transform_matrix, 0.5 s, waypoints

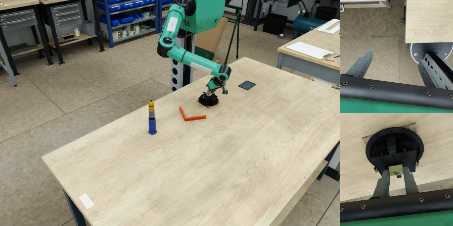R 507 -383 76, -47 9 -88, -18 -98 0, 27. L 337 475 407, 0 0 -100, -19 -98 0, 92. Base. Camera 1387 -1556 960, -59 55 -59, 68 73 0
right matrix: 0.864 -0.184 -0.468 0.507 -0.160 -0.983 0.090 -0.383 -0.477 -0.003 -0.879 0.076; gripper: 0.027
left matrix: 0.981 -0.192 0.000 0.337 -0.192 -0.981 -0.004 0.475 0.001 0.004 -1.000 0.407; gripper: 0.092
base: 0.000 0.000 0.000

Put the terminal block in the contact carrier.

right matrix: 0.864 -0.184 -0.468 0.507 -0.160 -0.983 0.090 -0.384 -0.477 -0.003 -0.879 0.073; gripper: 0.018
